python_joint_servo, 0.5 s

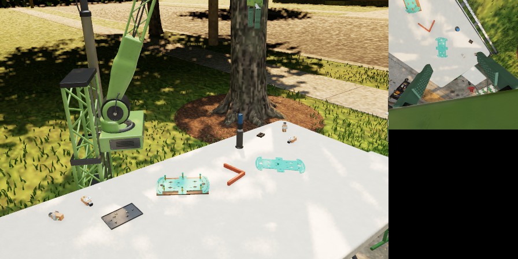R joints -2 17 82 0 81 2, 767 27 1456, 0 -1 -100, 0 100 -1, 104. Torso joints 701. Base. Camera 288 -1579 1641, 10 91 -41, 99 -12 -2
arm.servo_j([-0.040, 0.302, 1.430, 0.000, 1.417, 0.040])
arm.gripper.move(0.104)
torso.move(0.701)
base.move(0.000, 0.000, 0.000)

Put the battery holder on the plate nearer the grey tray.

arm.servo_j([-0.040, 0.298, 1.402, 0.000, 1.442, 0.043])
torso.move(0.643)
